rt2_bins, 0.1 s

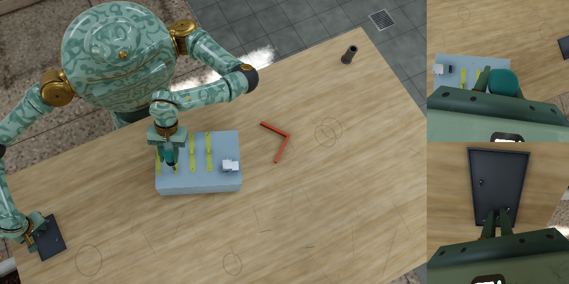R 486 -530 23, 0 0 -100, 34 -94 0, 11. L 523 11 304, 41 -23 -88, -50 -87 -1, 33. Base. Camera 863 8 1384, -29 13 -95, 43 90 0

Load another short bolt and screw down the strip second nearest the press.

0 128 128 127 128 128 128 229 128 128 127 128 128 128 254 128 128 128
